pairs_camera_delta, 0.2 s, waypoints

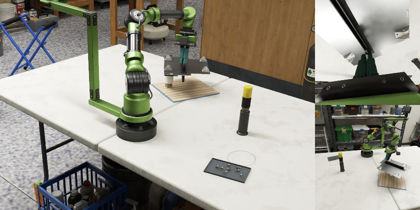R 123 -210 2038, -11 98 19, 95 16 -27, 6. Camera 1618, 3 -90 -43

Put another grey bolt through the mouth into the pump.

position x=-1 y=-7 z=-19 rotation rx=+0.3 ry=+6.2 rz=+2.6 grip=-6
